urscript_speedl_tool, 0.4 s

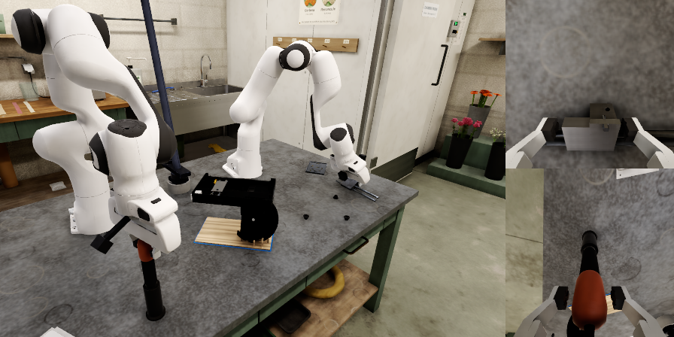R -234 442 549, 0 100 0, -83 0 56, 50. L 477 614 1271, 41 87 26, 53 0 -85, 74. Camera 649, 1 41 91, 100 -2 0

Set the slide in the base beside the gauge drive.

speedl(in_tool([0.000, 0.000, 0.000, 0.00, 0.00, 0.00]), a=5) # right
rq_move(96) # right
speedl(in_tool([0.000, 0.000, 0.000, 0.00, 0.01, 0.00]), a=5) # left
rq_move(187) # left
